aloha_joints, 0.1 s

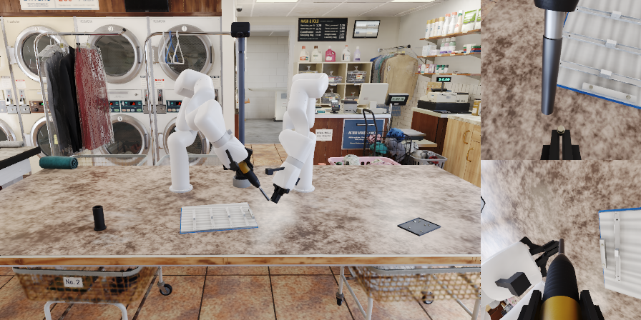R joints 71 23 -57 101 57 82 -1, 492 10 251, -26 56 -79, -8 -82 -56, 36. L joints 11 -5 12 150 67 23 -102, 439 143 107, 22 -47 -85, -91 -42 0, 2. Camera 1715 -6 627, -96 0 -27, 0 100 0
[0.199, -0.082, 0.206, 2.622, 1.167, 0.407, -1.782, 0.02, 1.246, 0.396, -0.992, 1.755, 0.995, 1.433, -0.022, 0.40]

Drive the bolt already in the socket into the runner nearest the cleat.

[0.199, -0.082, 0.206, 2.622, 1.167, 0.407, -1.781, 0.00, 1.244, 0.395, -0.992, 1.754, 0.997, 1.435, -0.023, 0.01]
